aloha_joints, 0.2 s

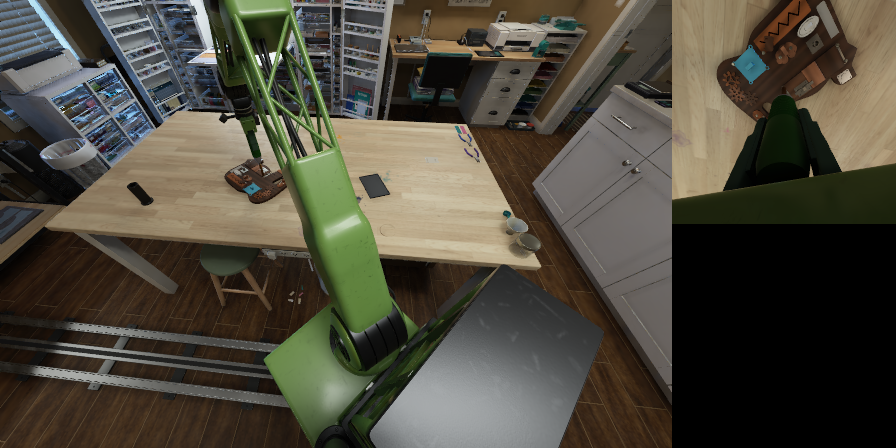R joints 10 37 97 1 46 -85, 863 -144 174, 1 1 -100, 96 -27 1, 37. Torso joints 555. Base. Camera -2 145 710, 48 -41 -78, -65 -76 0
[0.180, 0.642, 1.692, 0.012, 0.804, -1.486, 0.36, 0.555, 0.000, 0.000, 0.000]

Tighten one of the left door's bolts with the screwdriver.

[0.180, 0.641, 1.693, 0.011, 0.800, -1.486, 0.28, 0.555, 0.000, 0.000, 0.000]
